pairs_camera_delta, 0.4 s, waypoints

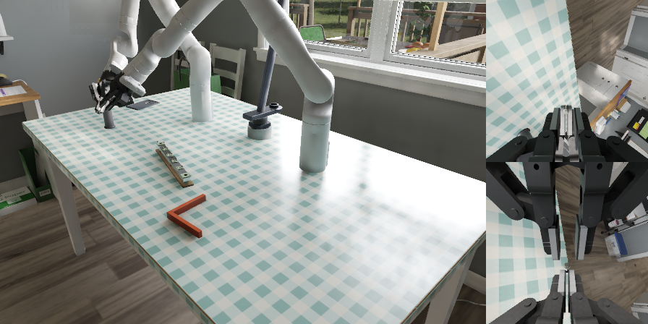R -519 -199 1336, -13 87 -48, -66 -44 -61, 2. L -480 -206 1298, -73 57 38, -66 -43 -62, 15. Camera 1339, -1 -90 -44

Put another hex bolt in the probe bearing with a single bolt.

R: position x=+0 y=+0 z=+0 rotation rx=+0.2 ry=-0.3 rz=+0.2 grip=-2 | L: position x=-10 y=+11 z=+5 rotation rx=+0.2 ry=-0.3 rz=+0.0
